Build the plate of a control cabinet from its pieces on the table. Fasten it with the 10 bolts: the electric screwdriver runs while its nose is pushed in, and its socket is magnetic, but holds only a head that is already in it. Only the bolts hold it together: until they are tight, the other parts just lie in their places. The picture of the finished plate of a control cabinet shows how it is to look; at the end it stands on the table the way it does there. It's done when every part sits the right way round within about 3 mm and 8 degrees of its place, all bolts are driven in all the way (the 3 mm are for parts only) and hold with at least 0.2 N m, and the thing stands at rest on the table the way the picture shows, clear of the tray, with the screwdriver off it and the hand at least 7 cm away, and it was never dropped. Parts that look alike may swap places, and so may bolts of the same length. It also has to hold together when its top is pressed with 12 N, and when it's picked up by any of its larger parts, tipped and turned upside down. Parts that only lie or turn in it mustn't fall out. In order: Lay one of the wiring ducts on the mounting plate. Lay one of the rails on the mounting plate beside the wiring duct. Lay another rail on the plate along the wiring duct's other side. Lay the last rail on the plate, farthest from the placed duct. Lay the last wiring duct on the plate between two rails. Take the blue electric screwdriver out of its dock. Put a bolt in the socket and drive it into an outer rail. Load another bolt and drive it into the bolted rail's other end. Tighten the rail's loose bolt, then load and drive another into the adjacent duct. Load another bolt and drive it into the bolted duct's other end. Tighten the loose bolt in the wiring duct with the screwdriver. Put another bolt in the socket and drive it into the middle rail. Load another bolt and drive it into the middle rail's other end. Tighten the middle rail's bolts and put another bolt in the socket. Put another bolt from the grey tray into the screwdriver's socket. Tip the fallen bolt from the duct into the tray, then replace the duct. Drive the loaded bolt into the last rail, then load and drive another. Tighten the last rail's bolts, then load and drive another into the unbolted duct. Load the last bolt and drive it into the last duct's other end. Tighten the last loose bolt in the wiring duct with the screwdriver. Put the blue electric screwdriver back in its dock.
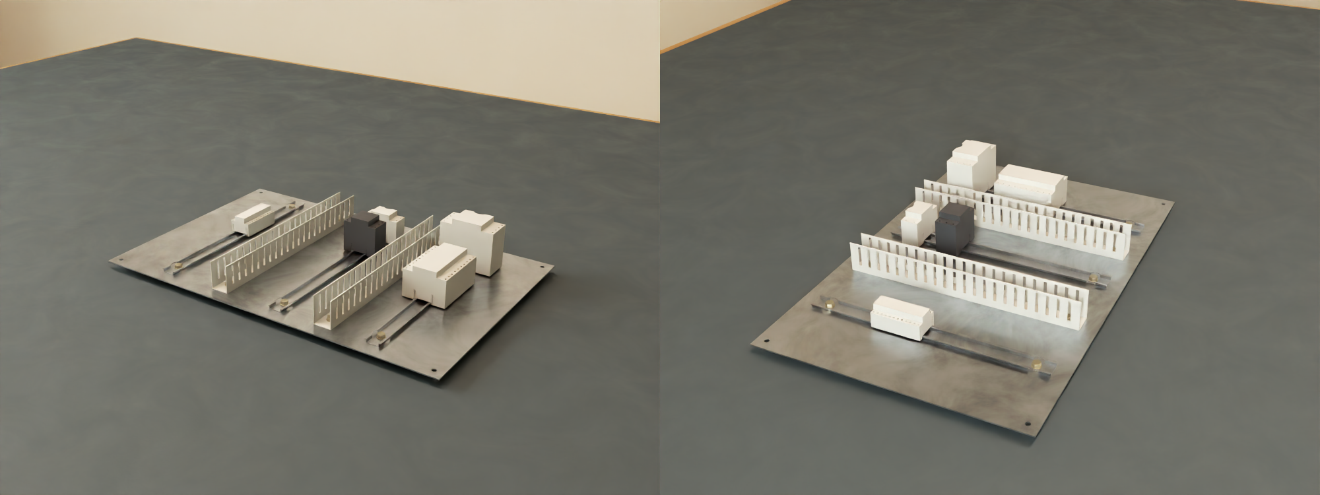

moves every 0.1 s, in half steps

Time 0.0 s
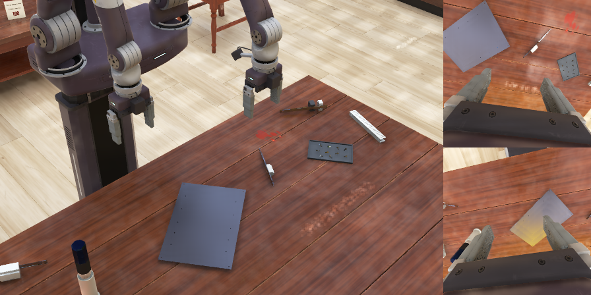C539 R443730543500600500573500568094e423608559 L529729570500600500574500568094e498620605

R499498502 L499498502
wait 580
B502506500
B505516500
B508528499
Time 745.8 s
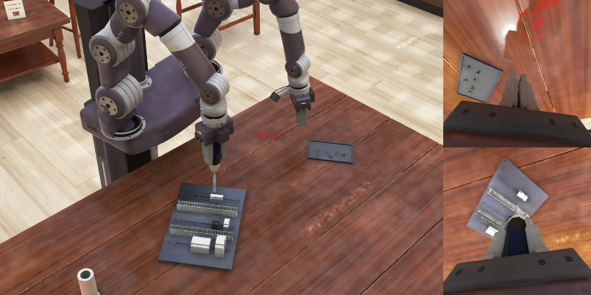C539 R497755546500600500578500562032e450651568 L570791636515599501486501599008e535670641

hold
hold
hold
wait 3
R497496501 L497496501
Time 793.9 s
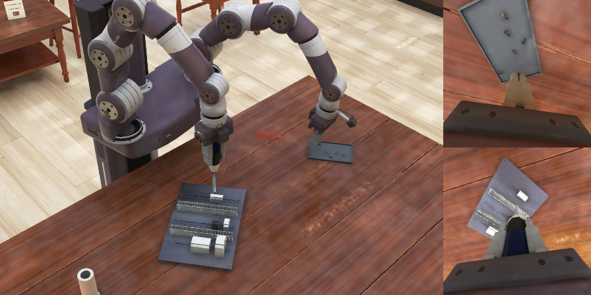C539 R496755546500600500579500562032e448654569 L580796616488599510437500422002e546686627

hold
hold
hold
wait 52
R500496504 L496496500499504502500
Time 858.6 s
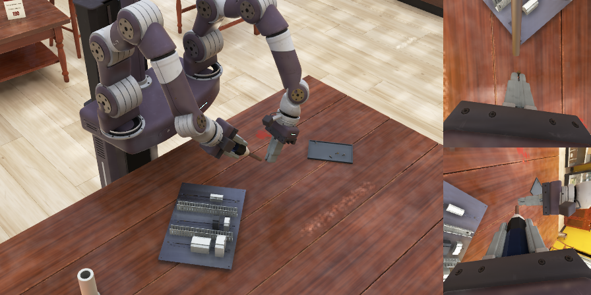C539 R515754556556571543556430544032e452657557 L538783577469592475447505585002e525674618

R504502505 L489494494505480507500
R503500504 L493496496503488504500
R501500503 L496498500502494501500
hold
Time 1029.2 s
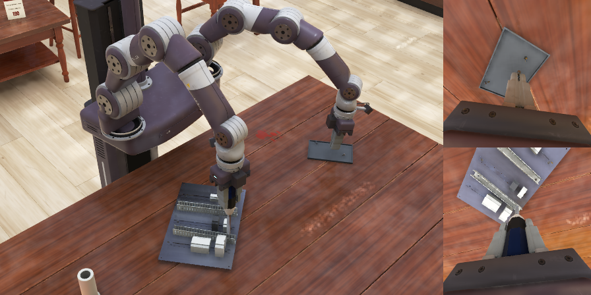C539 R507764514500600500578500562032e465662548 L595796610492600498516500401002e549695629

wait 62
R499492502
R499488502
R498484499
R498482499500498500500
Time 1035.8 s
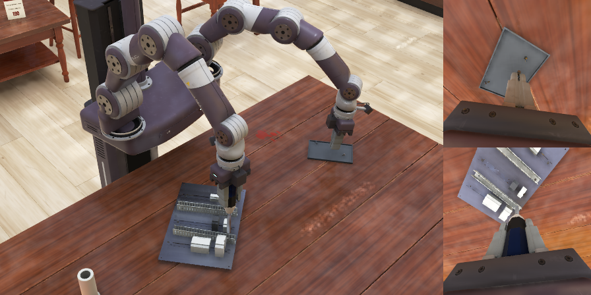C539 R507763514500600500578500562032e465662548 L595796610492600498516500401002e549695629

R498482499500492500500
R500484500500482500500
R503486499500472500500
R503488499500468500500
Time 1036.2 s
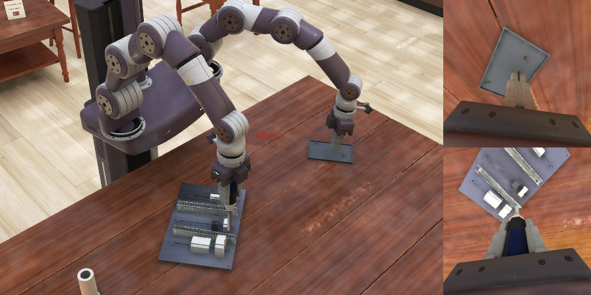C539 R507760513500600500570500571032e464661549 L595796610492600498516500401002e549695629

R503490499500464500500
R504490497498464499500
R504490497498464499500
R503490499500464500500
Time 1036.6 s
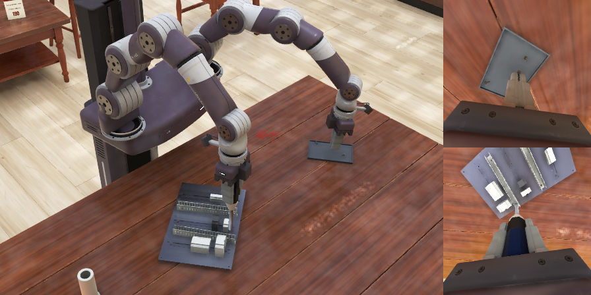C539 R508759513500600500552500585032e464661549 L595796610492600498516500401002e549695629

R503490499500464500500
R503490499500464500500
R503488499500464500500
R502490501500468500500
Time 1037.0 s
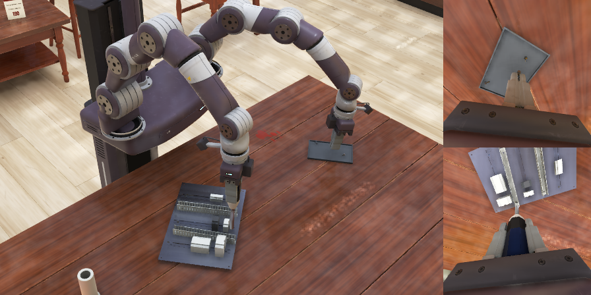C539 R509757512500600500524500597032e465661549 L595796610492600498516500401002e549695629

R500492500500476500500
R500492500500484500500
hold
hold
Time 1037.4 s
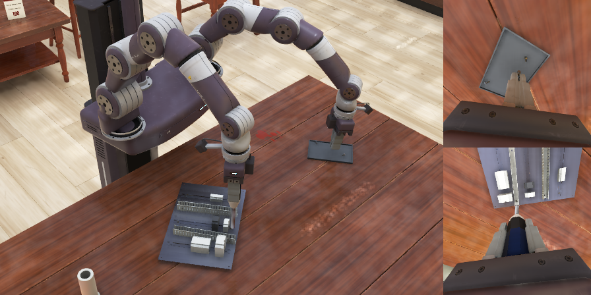C539 R510756512500600500511500599032e465661549 L595796610492600498516500401002e549695629

hold
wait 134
L497498501500498500500
R499498502501500498500 L494496499500492500500
R498498504 L489496496500486500500
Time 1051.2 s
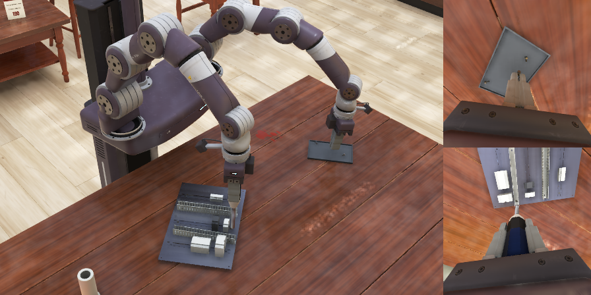C539 R510756512500600500512500599032e465661549 L595796610492600498517500401002e549695629

R497496505503502499500 L483494493499476502500
R498494508505502498500 L481494489500468504500
R499494511505502498500 L479492488500464504500
R499496511506504497500 L477492487500462504500
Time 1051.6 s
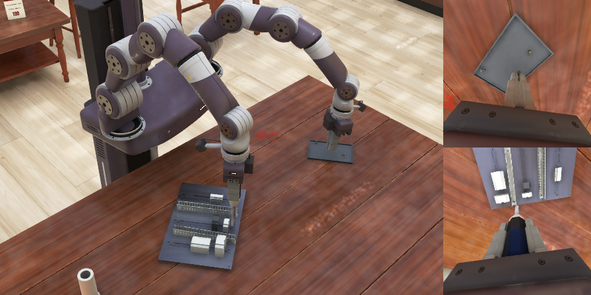C539 R510756514501600503513497599032e464660549 L591795607490599496538500408002e547693629

R498496512506506497500 L474492488500462504500
R497496514509506496500 L474492488502462505500
R498494517511506497500 L477492487502462505500
R499494518511506497500 L474494488502462505500
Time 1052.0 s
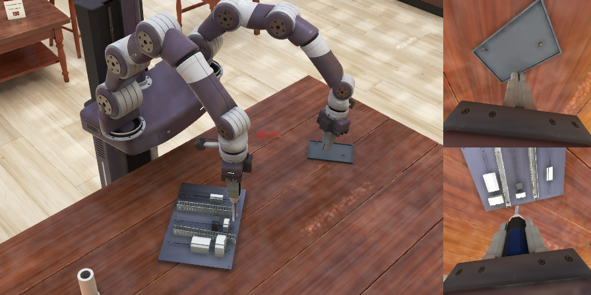C539 R510756517504599510517490598032e464660548 L586794605488599493563502422002e545691628

R500496521512508495500 L474494488502462505500
R499496522512508495500 L475492487501460507500
R499496522509508496500 L477492487501462507500
R500492521509508496500 L479492488502462505500
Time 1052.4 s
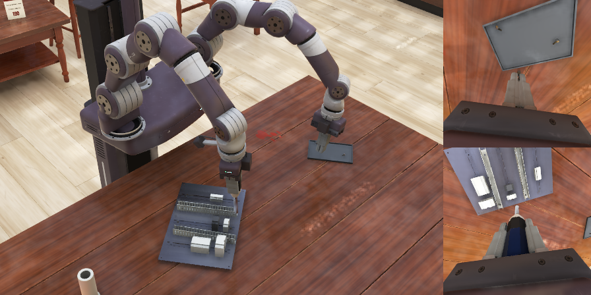C539 R510756521508598517522482596032e463660548 L581793602486599491582506443002e543689628

R500492521512508495500 L478494490503462506500
R498494520512508495500 L478492490503462506500
R498496520512508495500 L476492489502462508500
R498494520510508494500 L477492487502462508500
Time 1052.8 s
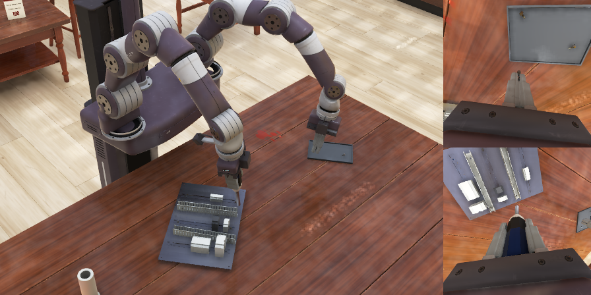C539 R511755525512596525527473592032e462659548 L577792599485598488594511469002e541686627

R497496521509508496500 L477494487502462508500
R497494521509508496500 L477492487502462508500
R497494521512508495500 L476492489505462507500
R498494520512510495500 L476494489505462507500
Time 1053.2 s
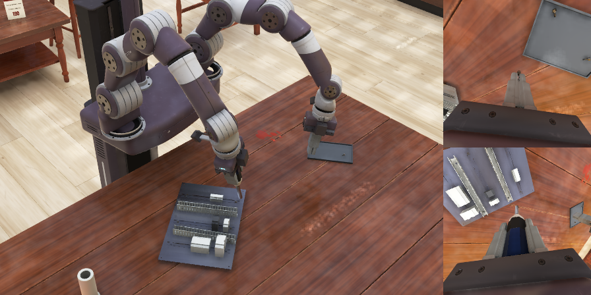C539 R511755529517594529531467589032e460659549 L573791597483598486598516493002e540684626

R498494520510510494500 L476494489504462509500
R498494520509510496500 L476492489504464509500
R498494520509510496500 L476492489504464509500
R498494520509508496500 L476492489504462509500
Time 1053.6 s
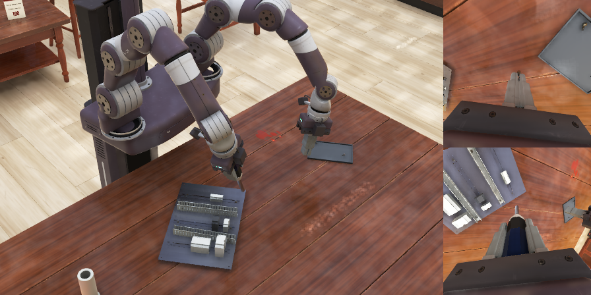C539 R511755533522591535536459584032e459658549 L568790594481597485595522521002e538683625

R498494520510508494500 L477492487504462509500
R499494518510510494500 L477492487506464510500
R499494518509510496500 L476494489506464510500
R501494519509510496500 L476494489506462510500
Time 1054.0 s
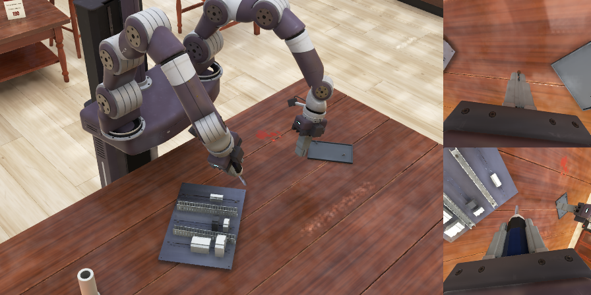C539 R511754537528588539540452578032e457657550 L563789592479596483584527547002e536681624

R501494519509510496500 L476494489506462510500
R498494520509510496500 L479492488506464510500
R498494520509510496500 L477492487506464510500
R499494518507512495500 L477492487506464510500
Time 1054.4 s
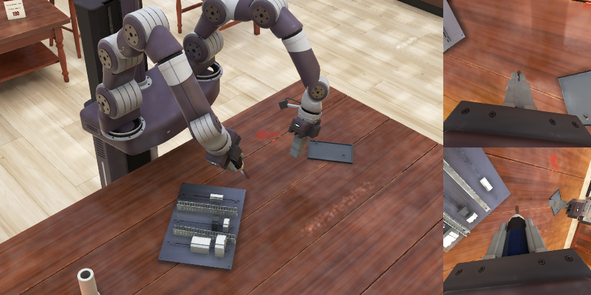C539 R511753541534584543545445571032e456657551 L558788589476595481563530572002e534679623

R498494520507512495500 L479494488508464511500
R498494520507510495500 L478494490508464511500
R498494520509510496500 L476494489508462511500
R499494518509512496500 L477492487508462511500
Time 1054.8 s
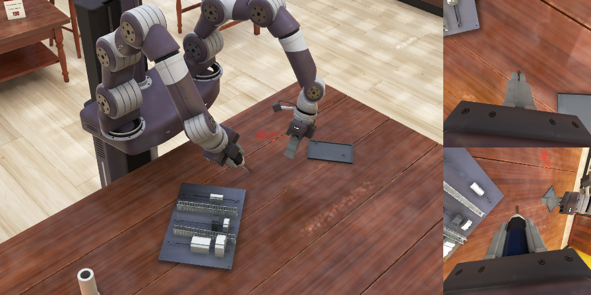C539 R512753545540580544548440564032e454656552 L554787586475595480538529588002e532678622

R499494518507512495500 L476494489508464511500
R499494518507512495500 L477494492509464509500
R498494520507512495500 L478494490508464511500
R499494518507510495500 L478492490508464511500
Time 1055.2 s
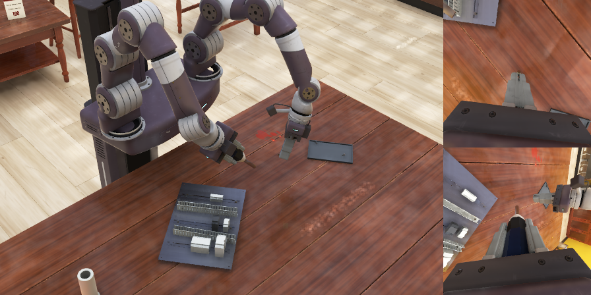C539 R512752549547576545552435556032e453656554 L549786584473594478511525596002e531677621

R499496518506510497500 L478492490508464511500
R500496516506510497500 L479492488509464512500
R502498517506510497500 L477494487509464512500
R503500515505508498500 L476494489509464512500
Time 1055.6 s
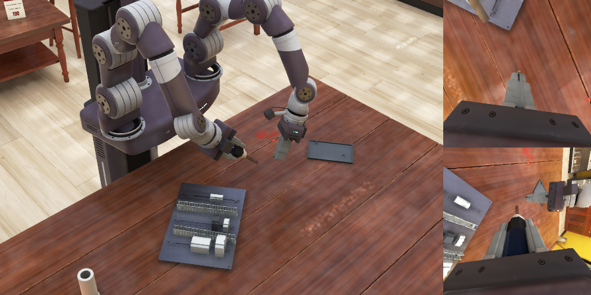C539 R512752552552573544554431549032e452655556 L545784581471593477483518597002e529675620

R503502515504506497500 L476494489509464512500
R503502515504506497500 L477492487509466512500
R504502514 L476492489509466512500
R503502511501502498500 L478492490510466510500
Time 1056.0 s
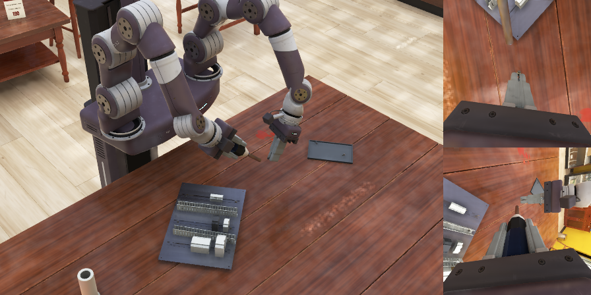C539 R514754555555571544555430545032e452656556 L540783579469592476457509590002e527674619

R504504509501502498500 L481492489509468509500
R503504506 L484494491507472508500
R504502505 L488496493505480507500
R503502504 L492498498503490504500
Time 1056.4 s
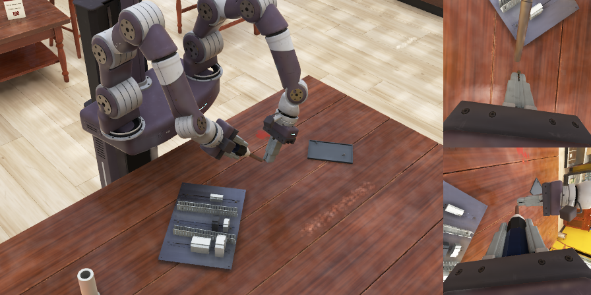C539 R515755556556571544555429544032e453657556 L537782576468591475439501579002e526673618

R501500503 L496498500501496503500
hold
R499498502
hold
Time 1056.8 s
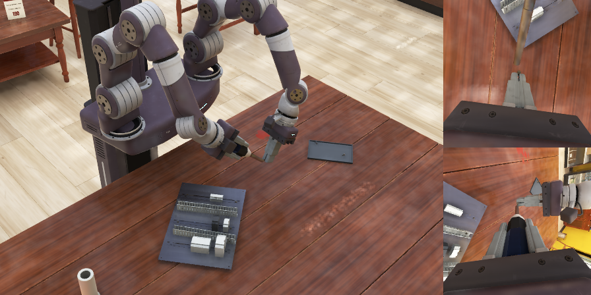C539 R515755557556571544555429544032e454657556 L536782576468591475438500578002e526673617

hold
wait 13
R498496504
R498498508
R499500511
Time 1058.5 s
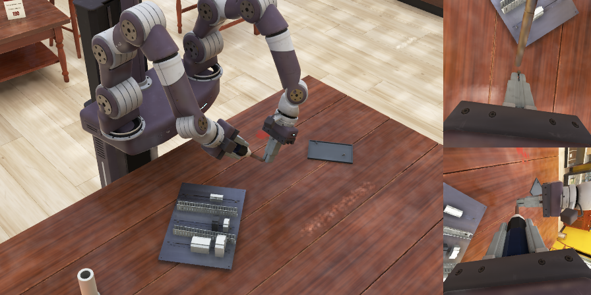C539 R515756558556571544555429544032e454657556 L536782576468591475438500578002e526673617

R500502512
R500502512
R501502510 L499496502
R502502505
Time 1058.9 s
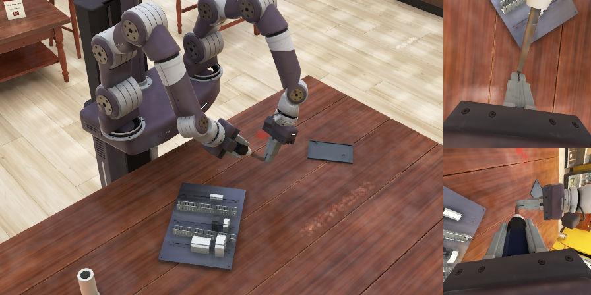C539 R516757560556571544555429544032e454657557 L536782576468591475438500578002e526673618

hold
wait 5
R499496502
R500496504
R502496505
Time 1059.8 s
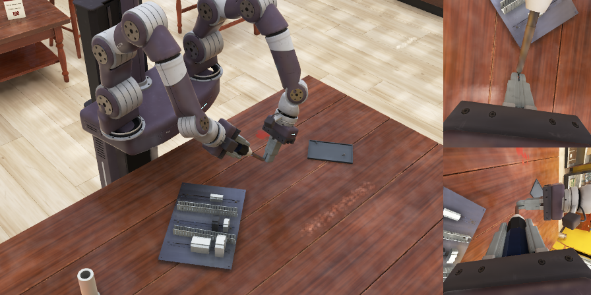C539 R516757560556571544555429544032e455658557 L536782576468591475438500578002e526673618

R502498505
R503500504
R503502504
R503504506
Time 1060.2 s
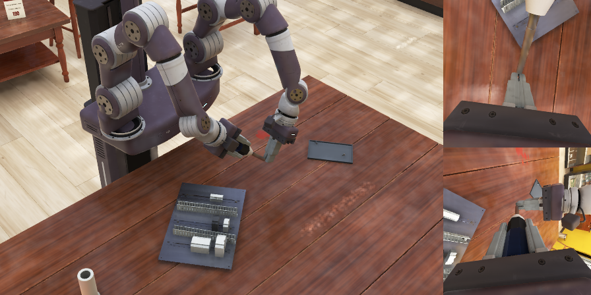C539 R517757560555571544555429544032e455658557 L537782576468591475438500578002e526673618

R503504506
R503504506
R503504506
hold
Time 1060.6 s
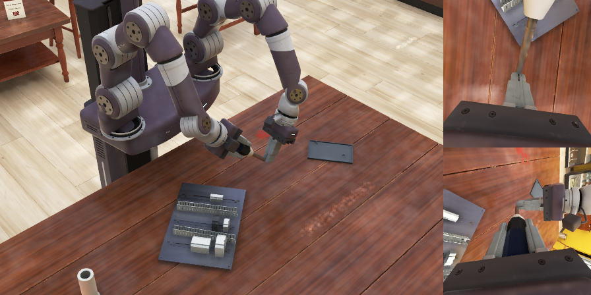C539 R517758561556571543556430544032e456658557 L537783577468592475438500578001e526673618

hold
R501498503
R497494501
R497494501
